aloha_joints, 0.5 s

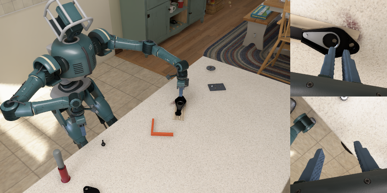R joints 77 72 -83 128 -96 88 -4, 350 -281 132, 1 1 -100, 87 -50 0, 57. L joints 79 37 -79 53 -100 88 -139, 600 337 101, 0 0 -100, -43 90 0, 14. Torso joints 357. Base. Camera 1326 -934 1199, -50 62 -61, 80 60 -4
[1.371, 0.641, -1.374, 0.924, -1.741, 1.537, -2.426, 0.13, 1.351, 1.257, -1.444, 2.229, -1.675, 1.537, -0.078, 0.51, 0.357, 0.000, 0.000, 0.000]

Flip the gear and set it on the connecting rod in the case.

[1.370, 0.640, -1.374, 0.920, -1.741, 1.537, -2.430, 0.13, 1.352, 1.254, -1.444, 2.229, -1.676, 1.539, -0.075, 0.51, 0.357, 0.000, 0.006, 0.001]
